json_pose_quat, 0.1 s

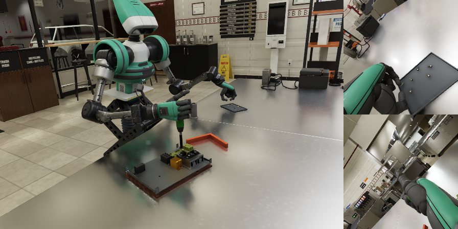R 598 -332 216, 49 87 6, 86 -50 12, 0, tips 66 95 80, 22 46 77, 5 44 76, -11 41 75, -29 45 75. L 526 310 30, 0 0 -100, -67 -74 0, 6, tips 17 -32 106, 18 -62 108, 7 -43 74, -10 -40 66, -21 -39 59. Base. Camera 1034 -1159 484, -51 80 -32, 85 52 -6
{"right": {"position": [0.598, -0.332, 0.216], "rotation": [0.327, -0.573, -0.380, -0.649], "gripper": 0.000, "thumb": [0.066, 0.095, 0.080], "index": [0.022, 0.046, 0.077], "middle": [0.005, 0.044, 0.076], "ring": [-0.011, 0.041, 0.075], "little": [-0.029, 0.045, 0.075]}, "left": {"position": [0.526, 0.310, 0.030], "rotation": [0.001, -0.932, 0.361, 0.001], "gripper": 0.006, "thumb": [0.017, -0.032, 0.106], "index": [0.018, -0.062, 0.108], "middle": [0.007, -0.043, 0.074], "ring": [-0.010, -0.040, 0.066], "little": [-0.021, -0.039, 0.059]}, "base": [0.000, 0.000, 0.000]}

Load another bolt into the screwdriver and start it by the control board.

{"right": {"rotation": [0.326, -0.573, -0.381, -0.648], "thumb": [0.064, 0.095, 0.080], "index": [0.022, 0.046, 0.074], "middle": [0.005, 0.045, 0.073], "ring": [-0.012, 0.042, 0.072], "little": [-0.029, 0.045, 0.074]}, "left": {"position": [0.526, 0.311, 0.030], "little": [-0.022, -0.039, 0.059]}}
